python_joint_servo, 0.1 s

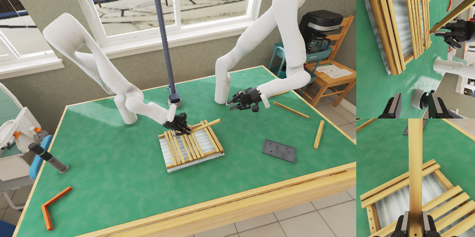R joints -1 34 -35 134 -127 19 -16, 375 3 134, 16 68 -72, 91 -38 -16, 15. L joints -25 36 8 119 -39 82 73, 318 270 185, -23 -83 -51, -8 -50 86, 38. Camera 908 -95 795, -69 8 -72, 21 97 -10
right.servo_j([-0.022, 0.594, -0.612, 2.334, -2.217, 0.332, -0.276])
right.gripper.move(0.015)
left.servo_j([-0.443, 0.630, 0.139, 2.075, -0.688, 1.427, 1.273])
left.gripper.move(0.038)

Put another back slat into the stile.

right.servo_j([0.020, 0.575, -0.710, 2.272, -2.293, 0.110, -0.470])
right.gripper.move(0.000)
left.servo_j([-0.487, 0.586, 0.155, 2.079, -0.607, 1.396, 1.365])
